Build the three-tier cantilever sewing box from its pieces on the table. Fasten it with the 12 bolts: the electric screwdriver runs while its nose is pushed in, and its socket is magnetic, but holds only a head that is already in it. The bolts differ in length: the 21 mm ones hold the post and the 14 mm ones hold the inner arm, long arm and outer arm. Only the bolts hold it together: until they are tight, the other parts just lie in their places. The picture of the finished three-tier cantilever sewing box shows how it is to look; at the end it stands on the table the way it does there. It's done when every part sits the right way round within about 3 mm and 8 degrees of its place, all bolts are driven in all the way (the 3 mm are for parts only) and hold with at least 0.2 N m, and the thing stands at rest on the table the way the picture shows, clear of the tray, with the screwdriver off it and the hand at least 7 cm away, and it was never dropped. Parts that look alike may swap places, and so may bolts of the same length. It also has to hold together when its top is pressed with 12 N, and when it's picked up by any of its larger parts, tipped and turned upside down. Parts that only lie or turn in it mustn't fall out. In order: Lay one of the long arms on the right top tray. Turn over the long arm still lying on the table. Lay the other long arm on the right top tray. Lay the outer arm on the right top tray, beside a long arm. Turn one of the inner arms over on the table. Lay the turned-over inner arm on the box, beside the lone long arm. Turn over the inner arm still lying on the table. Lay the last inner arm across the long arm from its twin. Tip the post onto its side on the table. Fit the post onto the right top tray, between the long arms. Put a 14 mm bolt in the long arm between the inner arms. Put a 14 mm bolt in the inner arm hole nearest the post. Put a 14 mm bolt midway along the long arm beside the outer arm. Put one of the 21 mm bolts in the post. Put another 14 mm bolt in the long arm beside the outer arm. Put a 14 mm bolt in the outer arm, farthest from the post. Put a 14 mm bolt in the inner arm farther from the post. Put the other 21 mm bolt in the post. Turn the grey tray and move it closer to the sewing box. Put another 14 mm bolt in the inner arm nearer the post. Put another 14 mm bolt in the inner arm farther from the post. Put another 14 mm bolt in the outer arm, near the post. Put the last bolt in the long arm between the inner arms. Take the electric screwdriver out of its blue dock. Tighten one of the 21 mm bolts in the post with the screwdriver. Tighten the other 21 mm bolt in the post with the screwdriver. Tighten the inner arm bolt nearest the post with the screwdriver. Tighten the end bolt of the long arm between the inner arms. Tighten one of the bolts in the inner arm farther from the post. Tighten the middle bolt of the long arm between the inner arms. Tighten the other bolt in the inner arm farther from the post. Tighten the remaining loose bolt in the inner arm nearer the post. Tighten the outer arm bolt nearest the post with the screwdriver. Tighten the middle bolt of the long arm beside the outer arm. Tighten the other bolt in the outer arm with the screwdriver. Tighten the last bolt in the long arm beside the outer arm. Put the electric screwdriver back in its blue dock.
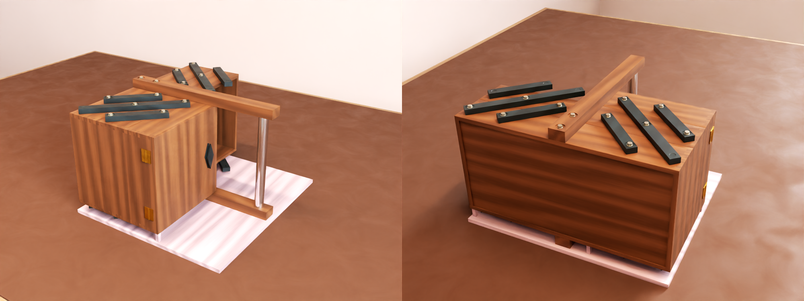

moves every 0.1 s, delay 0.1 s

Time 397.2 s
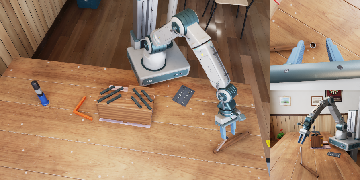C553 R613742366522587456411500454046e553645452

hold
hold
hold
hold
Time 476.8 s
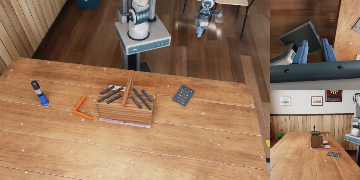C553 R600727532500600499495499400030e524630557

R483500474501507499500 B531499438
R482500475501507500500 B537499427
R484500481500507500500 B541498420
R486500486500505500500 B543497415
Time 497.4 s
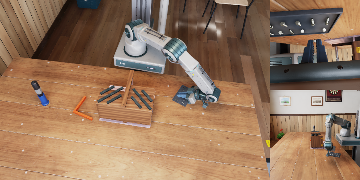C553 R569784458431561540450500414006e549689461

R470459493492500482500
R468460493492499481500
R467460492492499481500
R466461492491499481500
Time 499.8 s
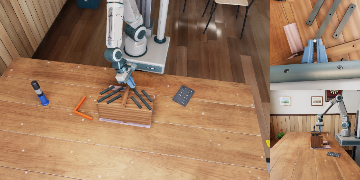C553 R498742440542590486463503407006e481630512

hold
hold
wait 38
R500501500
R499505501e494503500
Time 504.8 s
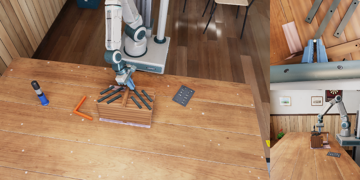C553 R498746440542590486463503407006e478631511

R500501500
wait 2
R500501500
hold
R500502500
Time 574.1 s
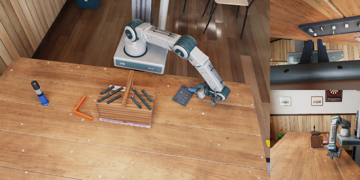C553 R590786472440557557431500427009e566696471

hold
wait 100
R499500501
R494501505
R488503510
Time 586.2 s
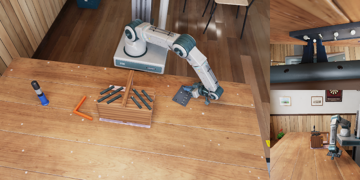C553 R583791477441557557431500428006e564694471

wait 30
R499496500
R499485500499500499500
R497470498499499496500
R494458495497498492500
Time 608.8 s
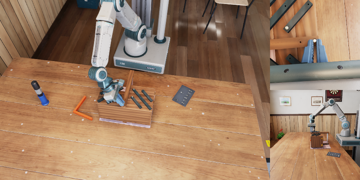C553 R485745413547587486483493402006e473642490

R500500500500500500507
hold
hold
hold
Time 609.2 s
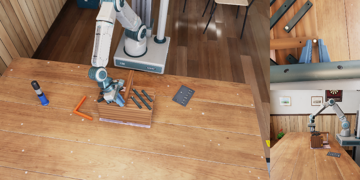C553 R485745413547587486483493402013e473642490

hold
R500499500
R500490500
R501478500500500501500
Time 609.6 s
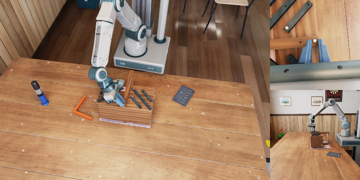C553 R485745413547587486483493402013e473642490

R508468499502501504500
R518466498505502508500
R534475497508502512500
R546488497510503515500
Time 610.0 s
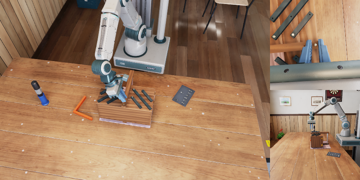C553 R489733412540591489482496402013e479638494

R553501499510504517500
R554508501510504518500
R553513503510504518500
R551517505510505518500
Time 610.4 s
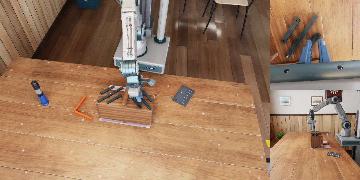C553 R510733413517599501477505403013e493637492

R551519508509505518500
R550520511509505519500
R549522513508504519500
R548525515508504519500
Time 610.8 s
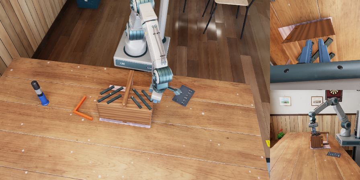C553 R530741416491599513469510406013e508641483

R546526518508504518500
R545526519508505519500
R542527521508504519500
R541529523507504519497e551538487
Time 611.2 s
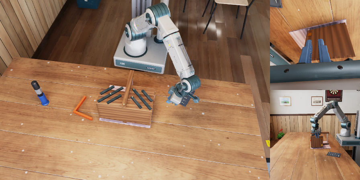C553 R550753425464590526459510409013e531656474

R539531525507504519500
R537533527507504519500
R534535527506503519500
R530536528506503519500
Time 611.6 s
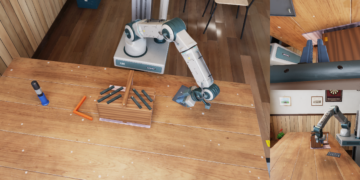C553 R564764434446576535453507412010e546669471

R525535527505502518500
R518534525505502515500
R510531520503501510500
R504528515502501505500
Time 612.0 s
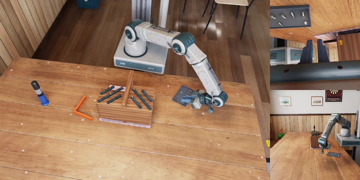C553 R573778445431559541450501414010e562690470

R501521510
R499515506500500500500
R499508503
R499504501
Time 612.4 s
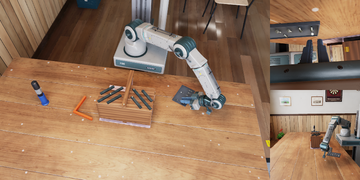C553 R573786448429557542449500414010e565697470

hold
hold
hold
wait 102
R495501505500499500500
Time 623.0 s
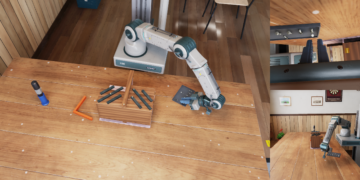C553 R573786448429557542449500414010e565697470

R488502511500498500500
R485503514500497500500
R486504513
R491506508500498500500
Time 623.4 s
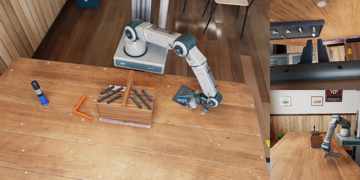C553 R569788452428557540452500412010e565693471

R496508504
R500506503
R502503504
hold
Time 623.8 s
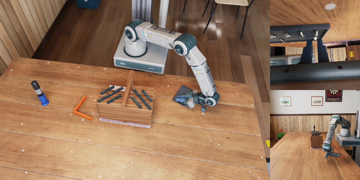C553 R567790454427557539453500412010e565693472

hold
R500502500
R500505500
hold
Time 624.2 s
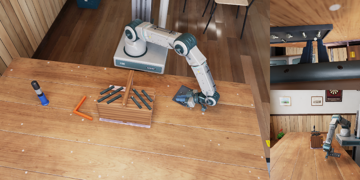C553 R567791455427557539453500412010e565693472

hold
R500501500500500499490
hold
hold
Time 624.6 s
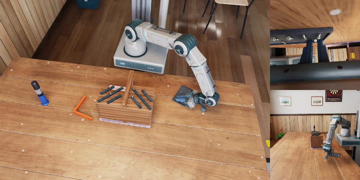C553 R567791455428557539453500412006e565694472

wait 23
R499496500
R499484500
R498469500498500498500
R497455500497500493500
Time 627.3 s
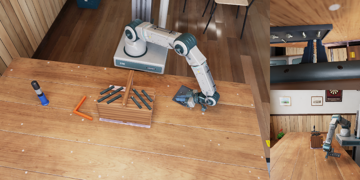C553 R567789455428557539453501412006e564691472

R493448498495500489500
R488446496495500487500
R482448494494500486500
R476450491494500486500
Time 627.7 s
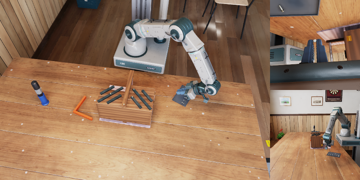C553 R564767454438570534453502412006e551664479

R470453490494500486500
R465458489494499486500
R461463489494499485500
R457468489494499485500
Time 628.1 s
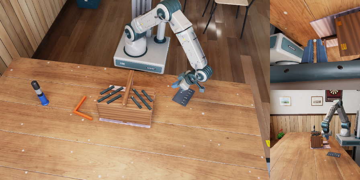C553 R554751450451583528454504411006e537648486

R453472488494500486500
R452476487493500486500
R450480486493499486500
R448485486493499486500
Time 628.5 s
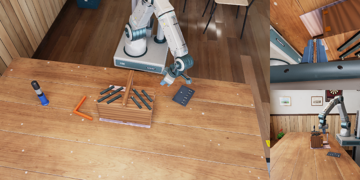C553 R536739445470593520456505410006e519635497

R446488486494499486500
R446491485493499486500
R445493486493499486500
R445495486493500486500
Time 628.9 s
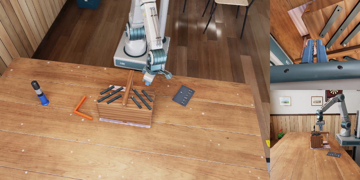C553 R512734438491599510459506409006e504630507

R446497486493500485500
R446500485493499485500
R446502486493499486500
R446504485492499486500e478507484
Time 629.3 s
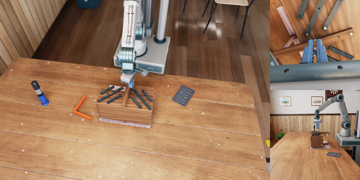C553 R493733433510599502460506408006e497630507

R447506485492499486500
R447508485492499486500
R449509487493499487500
R454510488494500489500
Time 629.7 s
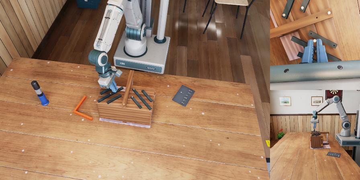C553 R472735427529595493462505407006e487634499

R461511490496500492500
R467512492498500496500
R475511494499500498500
R483510496
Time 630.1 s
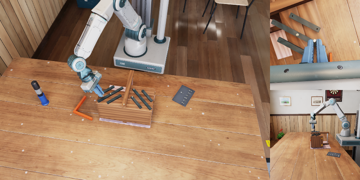C553 R455740422541590488463504407006e474641491

R491508498
R496505500
hold
hold
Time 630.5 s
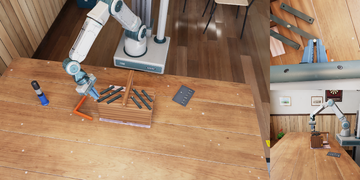C553 R450743421542590487463504407006e471644488

hold
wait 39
R500503499
R500506499
R500508498
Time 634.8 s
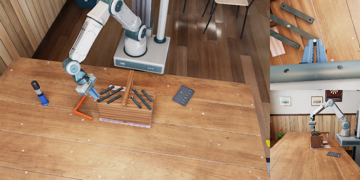C553 R450743421541590487463504407006e471644488

R500507499
hold
R500502500
R500501500
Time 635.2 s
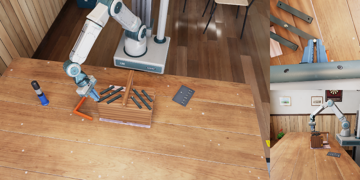C553 R450746421542590487463504407006e470645487

R500502500
hold
hold
R500501500
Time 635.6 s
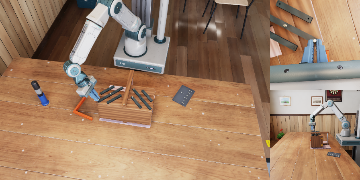C553 R450746421541590487463504407006e470645487

hold
hold
R500502501
hold
